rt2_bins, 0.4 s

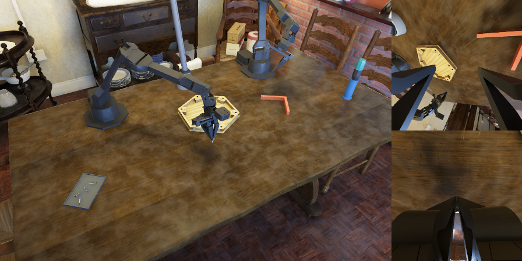R 516 -133 834, 36 -2 -93, -14 99 -7, 2. L 309 302 953, -2 -53 -85, 70 59 -39, 66. Camera 1238 -594 1619, -66 35 -66, 47 88 0

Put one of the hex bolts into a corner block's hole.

0 95 192 134 138 102 168 255 128 128 128 128 128 128 2
